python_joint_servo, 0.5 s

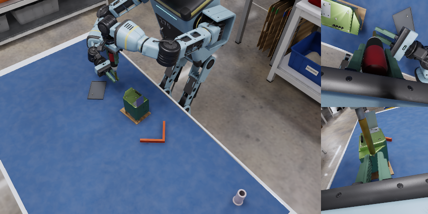R joints 72 33 -72 83 -41 44 -87, 499 -1 171, -4 97 -23, 100 4 -1, 14. L joints 117 11 -85 82 -84 97 83, 499 10 326, 1 0 -100, 21 -98 0, 37. Torso joints 465. Base. Camera 1013 1024 1329, -40 -48 -78, -78 63 1
right.servo_j([1.258, 0.573, -1.265, 1.452, -0.721, 0.776, -1.515])
right.gripper.move(0.014)
left.servo_j([2.040, 0.199, -1.487, 1.429, -1.457, 1.700, 1.452])
left.gripper.move(0.037)
torso.move(0.465)
base.move(0.000, 0.000, 0.000)

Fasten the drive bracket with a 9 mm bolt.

right.servo_j([1.255, 0.602, -1.255, 1.468, -0.714, 0.791, -1.516])
left.servo_j([2.045, 0.198, -1.483, 1.425, -1.453, 1.705, 1.451])
left.gripper.move(0.027)
